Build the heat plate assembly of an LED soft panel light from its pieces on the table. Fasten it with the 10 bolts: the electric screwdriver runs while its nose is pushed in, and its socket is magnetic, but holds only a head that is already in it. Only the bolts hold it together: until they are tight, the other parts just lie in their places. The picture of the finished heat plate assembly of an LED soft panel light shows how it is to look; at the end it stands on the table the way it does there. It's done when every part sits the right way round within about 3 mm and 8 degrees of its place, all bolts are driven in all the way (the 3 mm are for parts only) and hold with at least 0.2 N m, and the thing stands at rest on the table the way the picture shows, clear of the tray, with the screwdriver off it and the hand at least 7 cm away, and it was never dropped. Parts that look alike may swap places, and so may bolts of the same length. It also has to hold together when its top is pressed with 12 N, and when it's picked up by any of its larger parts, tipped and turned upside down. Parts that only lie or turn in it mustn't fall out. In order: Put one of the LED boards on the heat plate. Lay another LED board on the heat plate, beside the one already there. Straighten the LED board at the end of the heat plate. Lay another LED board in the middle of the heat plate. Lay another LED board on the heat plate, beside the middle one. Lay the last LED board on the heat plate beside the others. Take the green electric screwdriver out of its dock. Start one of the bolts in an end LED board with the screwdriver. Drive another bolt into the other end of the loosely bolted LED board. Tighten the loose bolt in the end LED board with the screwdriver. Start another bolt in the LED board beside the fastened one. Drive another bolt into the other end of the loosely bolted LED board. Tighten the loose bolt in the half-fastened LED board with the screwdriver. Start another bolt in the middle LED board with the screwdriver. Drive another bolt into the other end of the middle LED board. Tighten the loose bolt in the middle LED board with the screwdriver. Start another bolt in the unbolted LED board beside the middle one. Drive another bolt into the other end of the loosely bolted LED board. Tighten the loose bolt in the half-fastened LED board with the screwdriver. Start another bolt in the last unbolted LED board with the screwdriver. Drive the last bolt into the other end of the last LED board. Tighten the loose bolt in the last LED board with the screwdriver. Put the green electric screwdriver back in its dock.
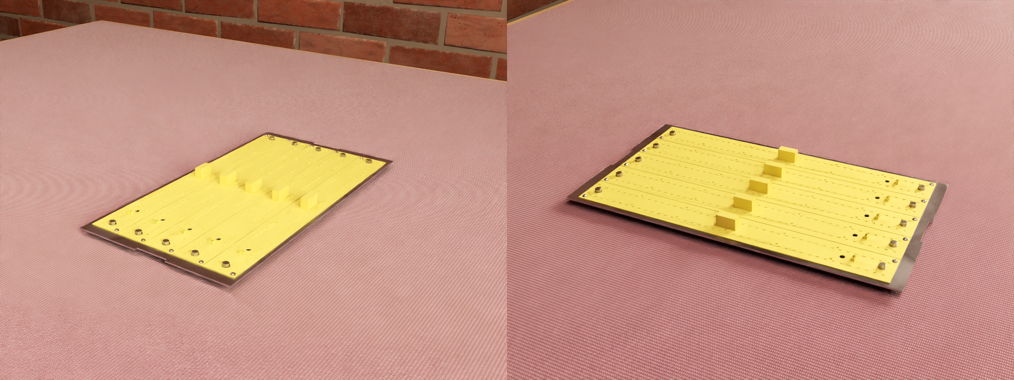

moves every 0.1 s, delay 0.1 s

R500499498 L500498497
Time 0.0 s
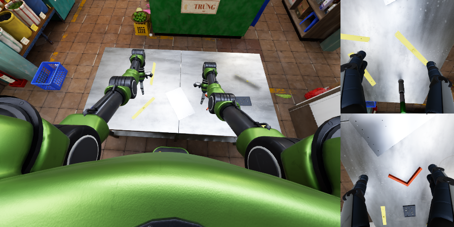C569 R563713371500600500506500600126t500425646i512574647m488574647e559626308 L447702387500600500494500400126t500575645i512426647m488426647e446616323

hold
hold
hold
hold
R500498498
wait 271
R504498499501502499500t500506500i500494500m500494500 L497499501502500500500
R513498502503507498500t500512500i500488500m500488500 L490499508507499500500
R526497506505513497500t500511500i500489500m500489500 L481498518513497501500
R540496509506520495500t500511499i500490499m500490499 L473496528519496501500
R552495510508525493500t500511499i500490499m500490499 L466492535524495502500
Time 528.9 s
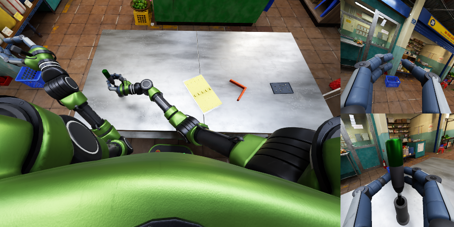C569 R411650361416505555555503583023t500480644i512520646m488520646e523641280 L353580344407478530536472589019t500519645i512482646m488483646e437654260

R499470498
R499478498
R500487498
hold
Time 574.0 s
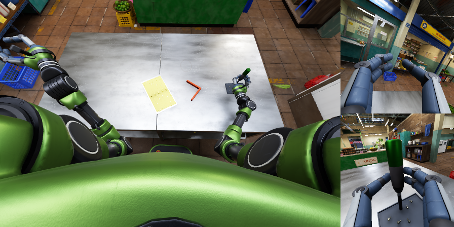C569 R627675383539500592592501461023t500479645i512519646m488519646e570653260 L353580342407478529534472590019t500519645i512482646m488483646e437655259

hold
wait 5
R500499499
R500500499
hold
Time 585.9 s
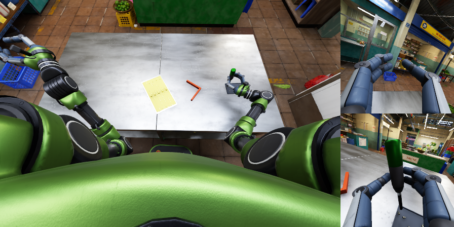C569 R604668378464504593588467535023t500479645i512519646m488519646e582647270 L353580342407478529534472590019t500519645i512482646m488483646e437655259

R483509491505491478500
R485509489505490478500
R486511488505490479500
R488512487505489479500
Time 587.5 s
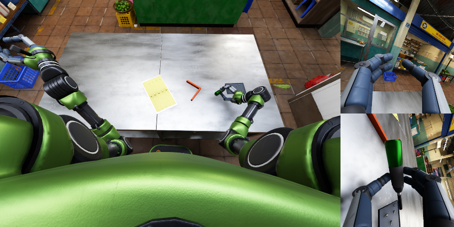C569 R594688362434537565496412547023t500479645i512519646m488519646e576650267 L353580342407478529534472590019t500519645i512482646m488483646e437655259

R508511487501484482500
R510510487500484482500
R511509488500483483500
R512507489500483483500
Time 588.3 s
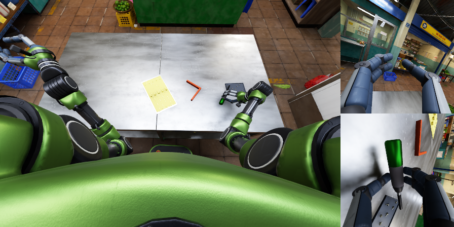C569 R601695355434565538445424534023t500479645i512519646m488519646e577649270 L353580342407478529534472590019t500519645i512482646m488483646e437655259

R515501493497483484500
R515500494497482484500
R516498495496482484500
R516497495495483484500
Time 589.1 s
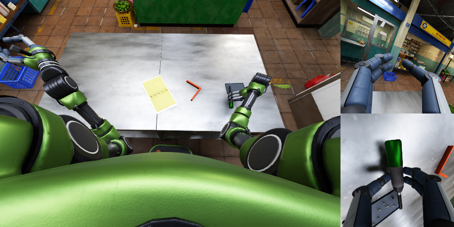C569 R612696351452587508413451511023t500479645i512519646m488519646e577646276 L353580342407478529534472590019t500519645i512482646m488483646e437655259

R514490501492483484500
R514489502492484484500
R512488503491484485500
R511488503491484485500
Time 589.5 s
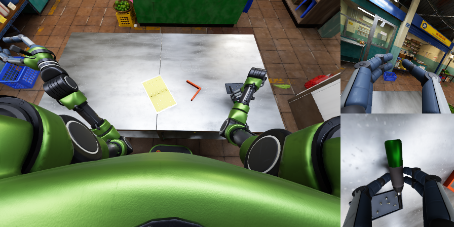C569 R618693351472595489404471494023t500479645i512519646m488519646e577645280 L353580342407478529534472590019t500519645i512482646m488483646e437655259

R510487505490485485500
R509486506489485484500
R508485507489486485500
R505484508489486485500
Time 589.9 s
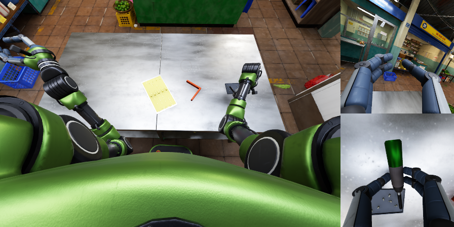C569 R622689353492596474403487479023t500479645i512519646m488519646e575643284 L353580342407478529534472590019t500519645i512482646m488483646e437655259

R504484508490488487500
R503487507490490488500
R502493505492492491500
R501503502495495494500
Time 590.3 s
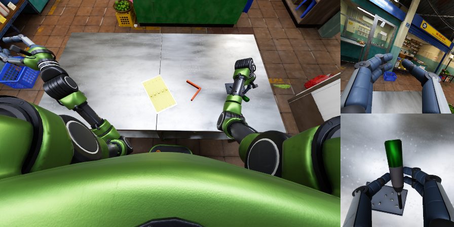C570 R624685355511592463406498467023t500479645i512519646m488519646e573641288 L353580342407478529534472590019t500519645i512482646m488483646e438655258

R500510501498497497500
R500510499
hold
hold
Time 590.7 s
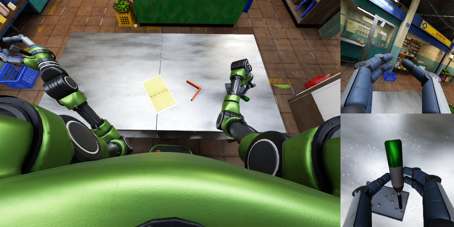C570 R625687356516590460407501464023t500479645i512519646m488519646e572641289 L353580341407478529534472590019t500519645i512482646m488483646e437655258

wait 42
R499499501
R498501503
R497503507501499501500
R495506511
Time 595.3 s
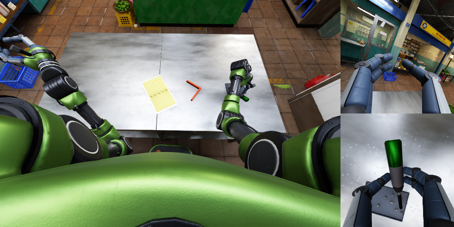C570 R624688356516590460407501463023t500479645i512519646m488519646e572641290 L353580342407478529534472590019t500519645i512482646m488483646e437655258

R495506513
R495504512501500500500
R495500510
R495499508
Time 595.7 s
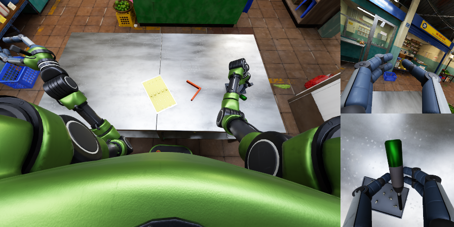C570 R623690360516591461407500463023t500479645i512519646m488519646e572639293 L353580342407478529534472590019t500519645i512482646m488483646e437655258

R495498507
R496498506
R497498505
Rm500484494
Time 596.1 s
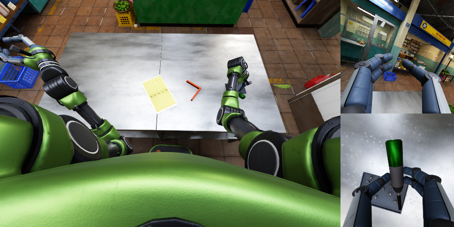C570 R621690363516591462407500463023t500479645i512519646m488519646e572638295 L353580341407478529534472590019t500519645i512482646m488483646e438655258

hold
R499499500
hold
hold
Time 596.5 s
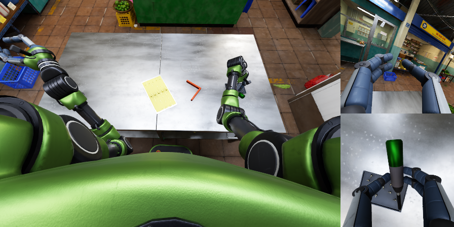C569 R621690364516591462407501463023t500479645i512519646m488519646e572637296 L353580341407478529534472590019t500519645i512482646m488483646e437655258

hold
hold
hold
hold
hold
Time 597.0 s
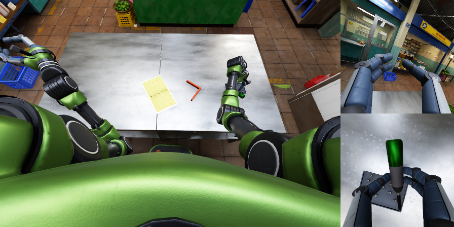C569 R621690364516591462407501463023t500479645i512519646m488519646e572637296 L353580342407478529534472590019t500519645i512482646m488483646e437655259

hold
hold
hold
hold
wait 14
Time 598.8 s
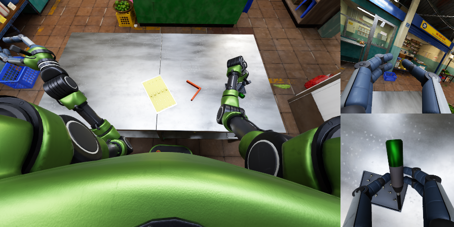C569 R621690364516591462407501463023t500479645i512519646m488519646e572637296 L353580342407478529534472590019t500519645i512482646m488483646e437655259

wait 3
R499499500500499500500
R499500499500498500500
hold
R499501500
R499501501
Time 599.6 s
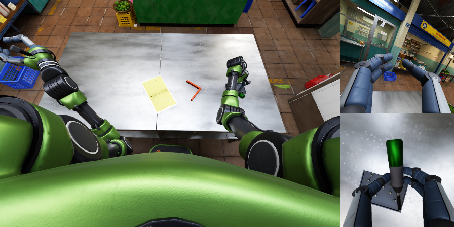C569 R621690364516591462407501462023t500479645i512519646m488519646e571637295 L353580342407478529534472590019t500519645i512482646m488483646e437655259

R499501502501499501500
R499502502502499501500
R499503501503499502500
R499504500504499502500
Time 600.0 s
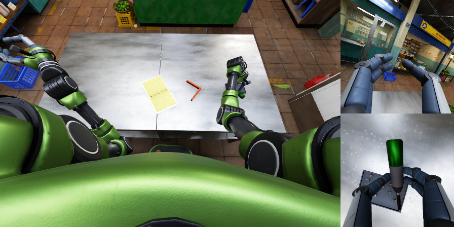C569 R621691364516591463408501462023t500479645i512519646m488519646e572637296 L353580342407478529534472590019t500519645i512482646m488483646e437655259

R500503500505499502500i500484494
R500502500505499502500
R500502500504500502500
R499503499504500502500
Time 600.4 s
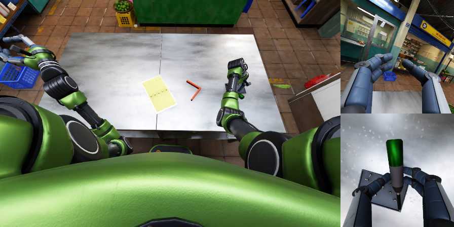C569 R621692364515593466408501461023t500479645i512520646m488519646e572639293 L353580342407478529534472590019t500519645i512482646m488483646e437655259

R499503499504500502500
R499504499505499502500
R499503500505499502500
R499503500504499502500
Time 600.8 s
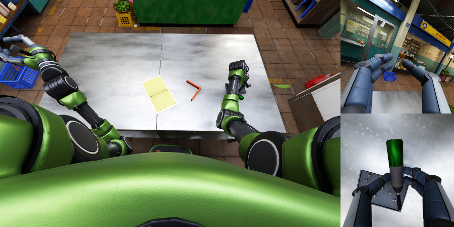C569 R622693364512595471408500462023t500479645i512520646m488519646e572640291 L353580342407478529534472590019t500519645i512482646m488483646e437655259

R499502499503500502500
R500500499
R500497499500500500500
R501494498498500499500
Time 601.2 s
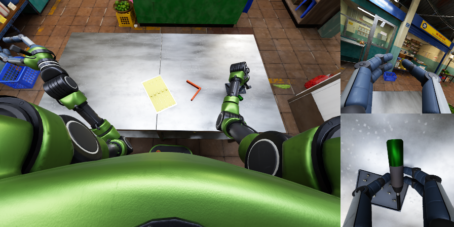C569 R622695363511596475408500462023t500479645i512520646m488519646e572642289 L353580342407478529534472590019t500519645i512482646m488483646e437655259

R501491497496500498500
R501488495494500497500
R501485493492500497500
R501483493492500497500
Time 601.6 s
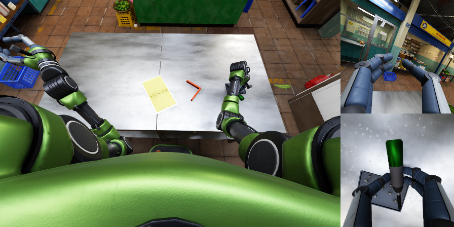C570 R622693362512595471407500462023t500479645i512519646m488519646e572641289 L353580342407478529534472590019t500519645i512482646m488483646e437655258

R501483493492501497500
R502487493
R502491494497500499500
R502494495
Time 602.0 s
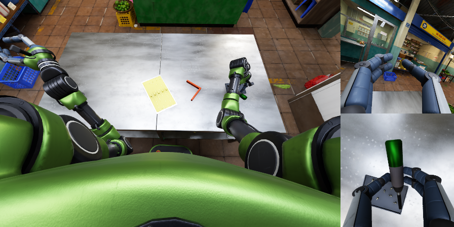C569 R623688360515592463407500463023t500479645i512519646m488519646e572640292 L353580342407478529534472590019t500519645i512482646m488483646e437655258

hold
hold
R500499499
hold
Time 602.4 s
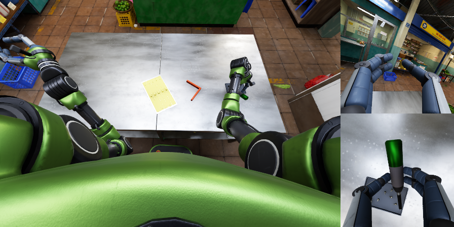C570 R623686359516591462407500462023t500479645i512519646m488519646e572640291 L353580342407478529534472590019t500519645i512482646m488483646e437655258

hold
hold
hold
hold
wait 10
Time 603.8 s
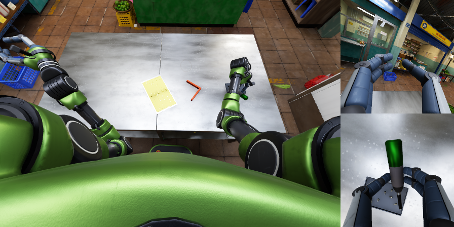C570 R623687359516591462407500462023t500479645i512519646m488519646e572640291 L353580342407478529534472590019t500519645i512482646m488483646e437655258

hold
hold
hold
hold
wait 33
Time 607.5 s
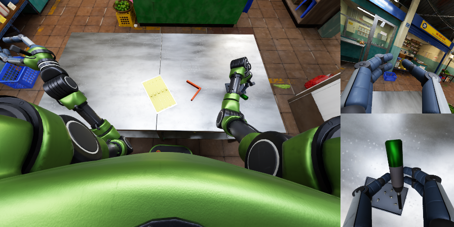C570 R623687359516591462407500462023t500479645i512519646m488519646e572640291 L353580341407478529534472590019t500519645i512482646m488483646e437655258

hold
hold
hold
hold
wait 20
